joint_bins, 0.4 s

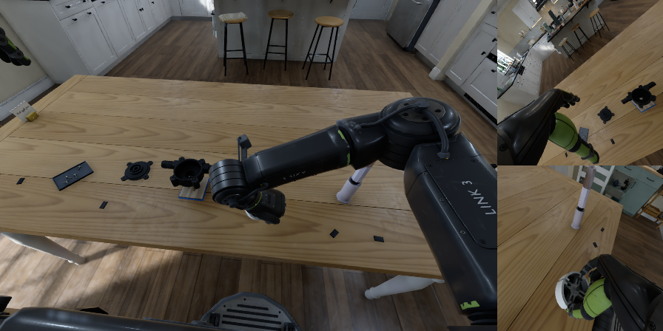R joints 92 3 -106 109 -100 103 20, 369 2 107, 26 21 -94, 6 -98 -20, 41, tips 15 8 124, 15 83 125, 6 45 63, -10 43 56, -22 42 51. L joints 7 100 36 102 100 -94 18, 366 445 445, 0 0 -100, -100 0 0, 96, tips 15 12 123, 21 -106 124, 4 -106 125, -13 -107 122, -28 -104 102. Torso joints 387. Base. Head 6 50. Camera 99 11 592, 64 6 -76, 10 -99 0

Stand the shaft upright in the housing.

137 131 146 111 163 114 153 69 128 122 128 128 134 129 128 128 128 128 128 128 128 128 128 128 129 128 127 129 128 128 255 128 128 128 128 128 128 128 128 128 128 128 128 128 128 128 126 128 128 128 128 128
